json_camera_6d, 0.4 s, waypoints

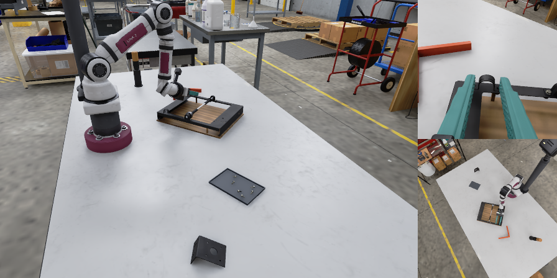R -79 -224 1358, 42 -7 90, 88 25 -39, 32. Camera 575, 1 -86 -52
{"arm": {"position": [-0.079, -0.224, 1.358], "rotation": [0.201, -0.966, -0.163, 0.884, 0.251, -0.393], "gripper": 0.032}}

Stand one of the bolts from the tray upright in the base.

{"arm": {"position": [-0.047, -0.199, 1.250], "rotation": [0.571, -0.755, -0.323, 0.704, 0.653, -0.281], "gripper": 0.015}}
